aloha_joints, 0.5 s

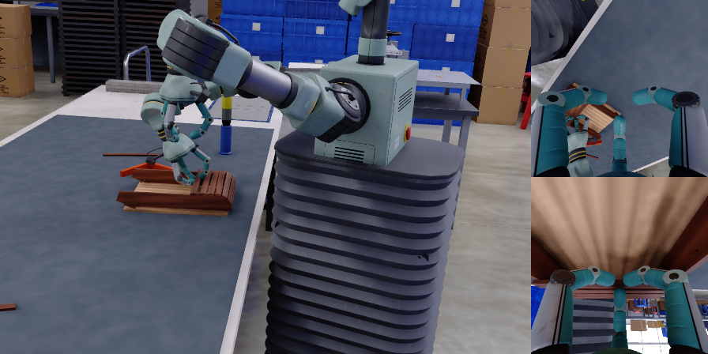R joints 90 -9 -126 40 -91 118 -81, 505 -18 49, -45 -18 -87, -6 -97 24, 17, tips 0 -16 131, 13 7 130, -16 10 133. L joints 137 57 -120 124 -97 105 121, 372 287 271, 0 0 -100, -8 100 0, 40, tips 0 28 132, 24 -14 133, -24 -14 133. Torso joints 300. Base. Camera -326 1429 652, 37 -87 -33, -91 -41 5
[2.384, 1.002, -2.088, 2.159, -1.701, 1.826, 2.109, 0.28, 0.000, 0.028, 0.132, 0.024, -0.014, 0.133, -0.024, -0.014, 0.133, 1.574, -0.154, -2.192, 0.693, -1.581, 2.057, -1.420, 0.12, 0.000, -0.016, 0.131, 0.013, 0.007, 0.130, -0.016, 0.010, 0.133, 0.300, 0.000, 0.000, 0.000]

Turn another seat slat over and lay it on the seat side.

[2.384, 1.002, -2.088, 2.160, -1.701, 1.826, 2.109, 0.28, 0.000, 0.028, 0.132, 0.024, -0.014, 0.132, -0.024, -0.014, 0.133, 1.572, -0.151, -2.192, 0.696, -1.582, 2.054, -1.419, 0.02, 0.000, -0.016, 0.131, 0.013, 0.008, 0.130, -0.012, 0.007, 0.130, 0.300, 0.000, 0.000, 0.000]
